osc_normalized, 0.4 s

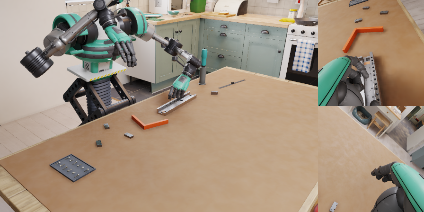R 446 -221 337, 0 0 -100, 100 0 0, 96, tips 15 -12 123, 21 106 124, 4 106 125, -13 107 122, -28 104 102. L 402 155 50, -33 -5 -94, -27 96 4, 29, tips 16 -16 107, 16 -77 108, 6 -44 73, -10 -40 65, -21 -39 58. Base. Camera 1317 -1007 658, -60 69 -41, 75 66 1

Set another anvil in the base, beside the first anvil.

[0.000, 0.000, 0.000, 0.000, 0.000, 0.000, -1.00, 0.000, 0.000, 0.000, 0.000, 0.000, 0.000, 0.000, 0.000, 0.000, 0.000, 0.000, 0.000, 0.000, 0.000, 0.000, -0.087, -0.506, -0.009, -0.008, -0.007, 0.283, 0.39, 0.000, 0.000, 0.000, 0.000, 0.000, 0.000, 0.000, 0.000, 0.000, 0.000, 0.000, 0.000, -0.002, 0.001, 0.008, 0.000, 0.000, 0.000]
